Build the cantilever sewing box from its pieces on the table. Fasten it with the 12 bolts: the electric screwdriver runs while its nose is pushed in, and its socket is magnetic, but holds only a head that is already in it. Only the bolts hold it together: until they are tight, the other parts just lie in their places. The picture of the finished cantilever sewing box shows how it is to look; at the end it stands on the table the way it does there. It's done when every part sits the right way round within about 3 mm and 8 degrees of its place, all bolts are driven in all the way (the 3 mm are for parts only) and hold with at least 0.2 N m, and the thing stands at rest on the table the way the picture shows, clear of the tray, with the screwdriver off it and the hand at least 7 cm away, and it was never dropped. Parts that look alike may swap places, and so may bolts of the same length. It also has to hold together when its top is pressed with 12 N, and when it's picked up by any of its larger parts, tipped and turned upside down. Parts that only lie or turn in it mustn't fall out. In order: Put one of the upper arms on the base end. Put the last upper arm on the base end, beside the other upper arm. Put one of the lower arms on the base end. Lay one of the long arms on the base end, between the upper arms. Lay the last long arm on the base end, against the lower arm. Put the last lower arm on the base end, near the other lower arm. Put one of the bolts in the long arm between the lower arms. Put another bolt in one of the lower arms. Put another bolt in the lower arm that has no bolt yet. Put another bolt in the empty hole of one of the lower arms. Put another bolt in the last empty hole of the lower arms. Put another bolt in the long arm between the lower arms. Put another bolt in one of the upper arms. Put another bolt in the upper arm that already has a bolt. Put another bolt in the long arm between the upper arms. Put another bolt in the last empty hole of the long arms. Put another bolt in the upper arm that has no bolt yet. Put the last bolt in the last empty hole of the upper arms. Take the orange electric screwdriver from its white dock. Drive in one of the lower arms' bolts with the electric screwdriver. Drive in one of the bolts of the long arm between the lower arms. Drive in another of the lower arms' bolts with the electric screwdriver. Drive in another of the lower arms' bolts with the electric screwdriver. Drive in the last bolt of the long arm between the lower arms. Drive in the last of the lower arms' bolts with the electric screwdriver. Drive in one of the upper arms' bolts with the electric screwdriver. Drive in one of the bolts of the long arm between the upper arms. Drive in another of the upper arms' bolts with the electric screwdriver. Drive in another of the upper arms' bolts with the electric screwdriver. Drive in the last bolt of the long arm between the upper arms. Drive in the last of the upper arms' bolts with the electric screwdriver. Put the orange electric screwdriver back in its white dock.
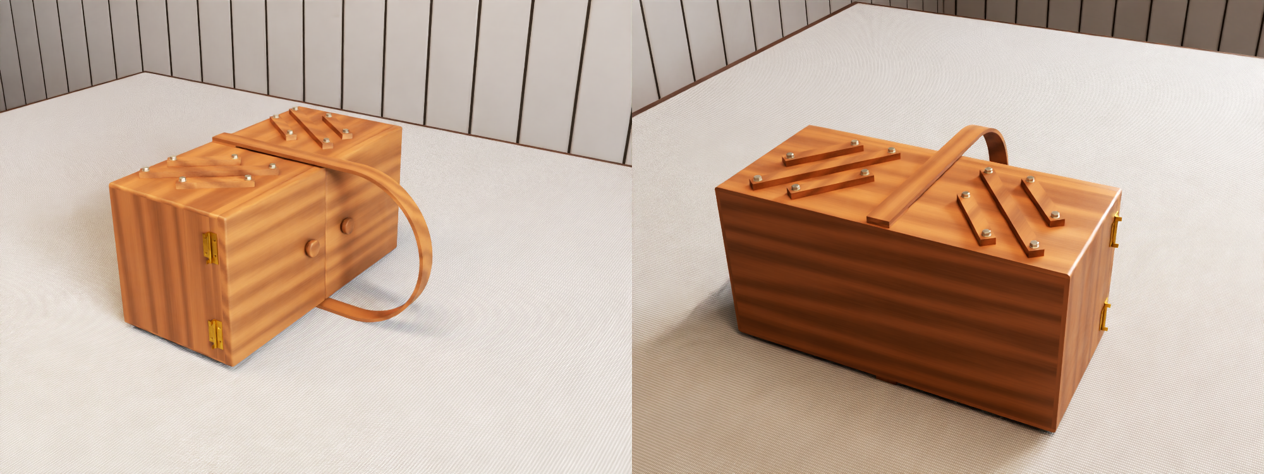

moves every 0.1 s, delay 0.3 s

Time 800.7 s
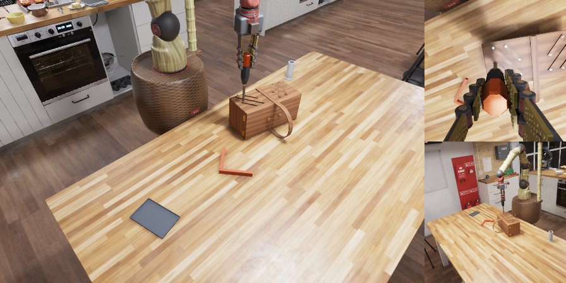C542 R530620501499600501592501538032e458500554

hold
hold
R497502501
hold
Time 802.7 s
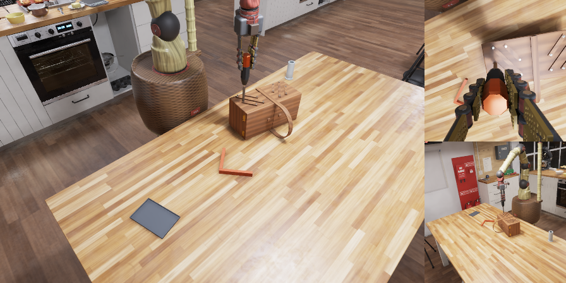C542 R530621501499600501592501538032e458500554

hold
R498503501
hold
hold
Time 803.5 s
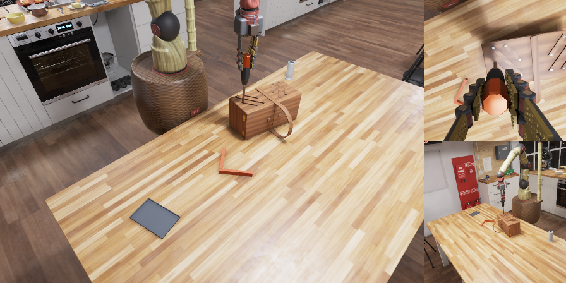C542 R530621501499600501592501538032e458500554

hold
R498503501
hold
hold
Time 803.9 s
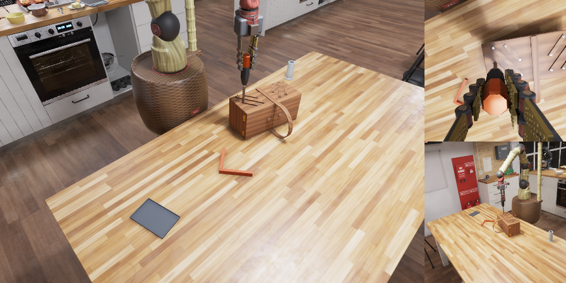C542 R530621501499600501592500538032e458500554

hold
hold
hold
hold
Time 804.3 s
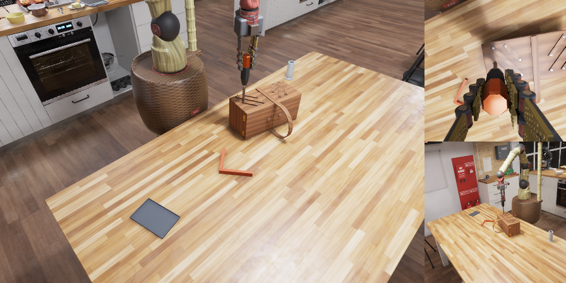C542 R530622501499600501592501538032e458500554

hold
hold
hold
hold
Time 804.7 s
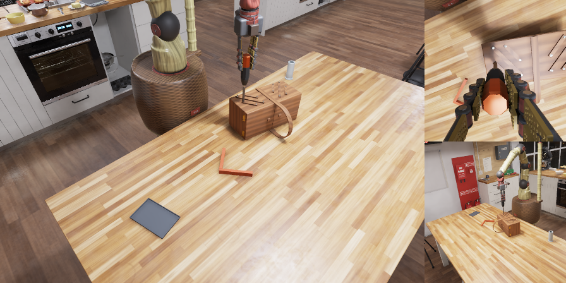C542 R530622501499600500592501539032e458500554

hold
hold
hold
hold
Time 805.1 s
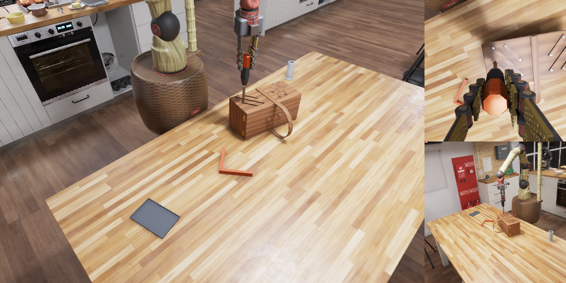C542 R530622501499600501592501538032e458500554

hold
hold
R497501500
R497500501
R497497501
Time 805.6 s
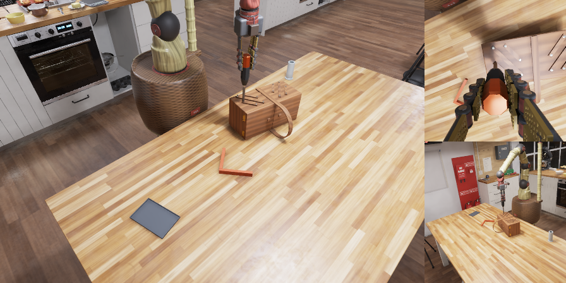C542 R530622501499600501592501538032e458500554

R497493501
R496489503
R495485505
R492485513
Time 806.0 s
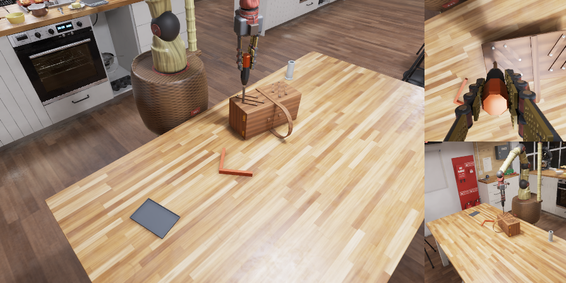C542 R530621501499600500592500538032e457500554

R489489520
R488495522
R490499519
R494502511
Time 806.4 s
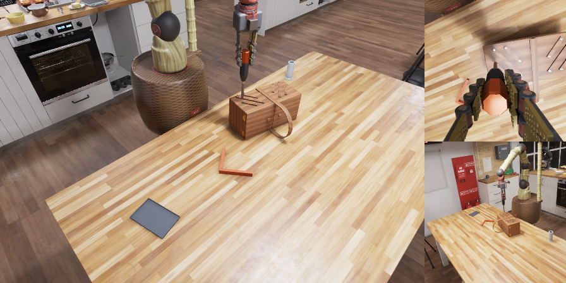C542 R528617503499600501592501538032e454499557

R497501504501500500500
R499500500
hold
R498498500
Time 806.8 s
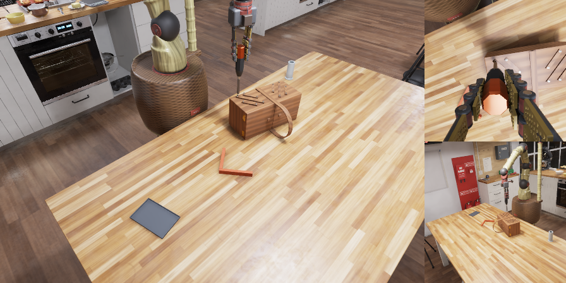C542 R525617511499600500592501538032e449499561

hold
hold
hold
hold
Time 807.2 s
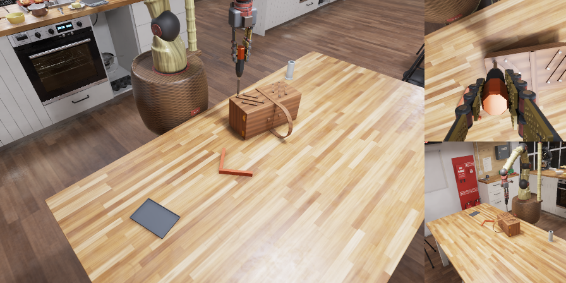C542 R525618511499600501592501538032e449499561

hold
hold
hold
hold
R498500500
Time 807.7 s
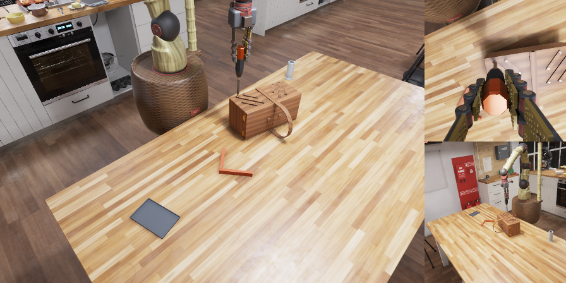C542 R525618511499600501592501538032e449499561

R498502500
R498503500
R498503500
R498503500
R498503500
R498503501
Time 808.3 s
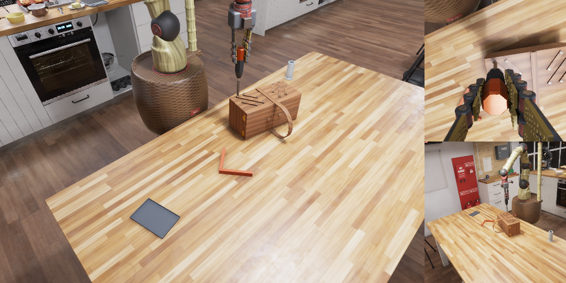C542 R525619511499600501592501538032e450499560

hold
hold
R498502501
hold
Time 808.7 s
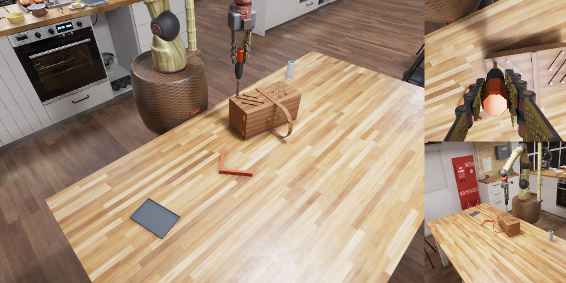C542 R524620510498600501592501538032e450499560

hold
R498502501
hold
R498503501
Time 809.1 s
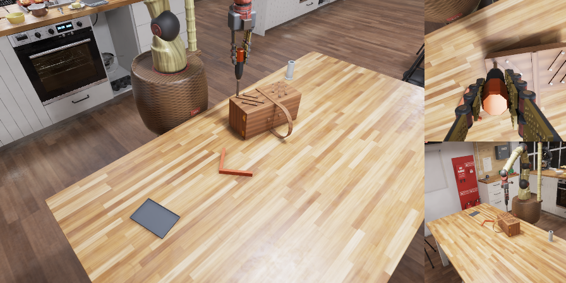C542 R524620511499600501592501538032e450499560

hold
R497502501
hold
hold
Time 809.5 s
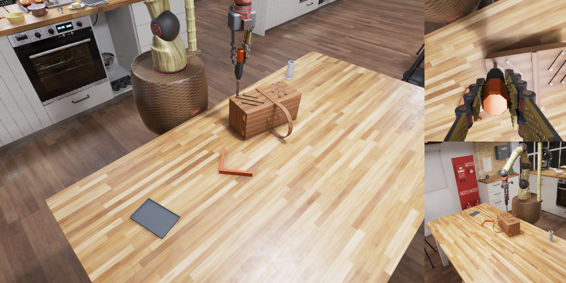C542 R524620511499600501592501538032e450499560

R498503501
hold
hold
hold
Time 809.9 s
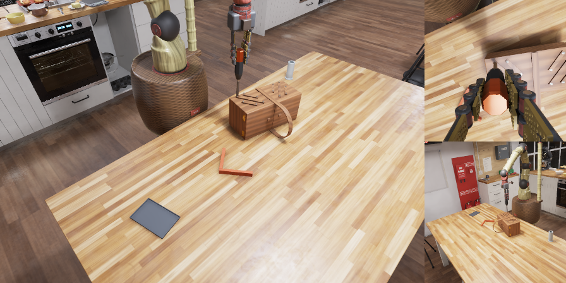C542 R524621511499600501592501538032e450499560

hold
hold
R498503501
hold
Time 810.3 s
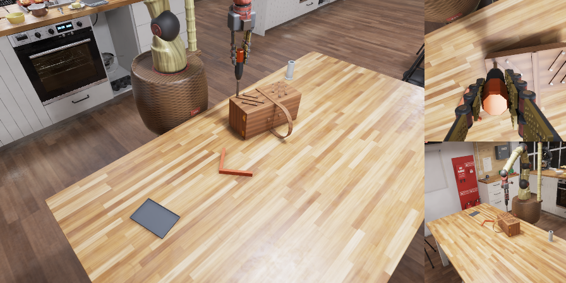C542 R524621511499600501592501538032e450499560

hold
hold
hold
hold
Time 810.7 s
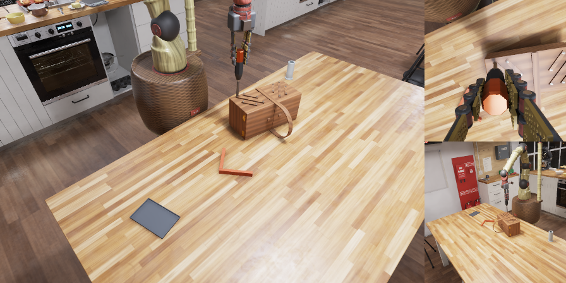C542 R524621511499600500592501538032e450499560

hold
hold
R498503501
hold
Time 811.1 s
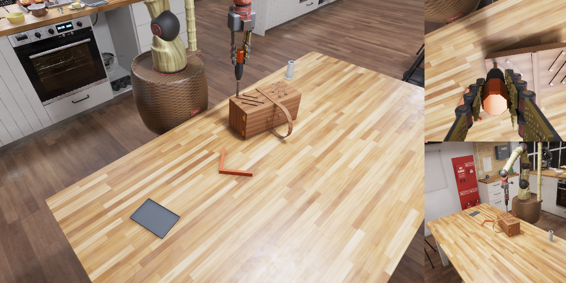C542 R524621511499600500592501538032e450499560

hold
hold
hold
hold
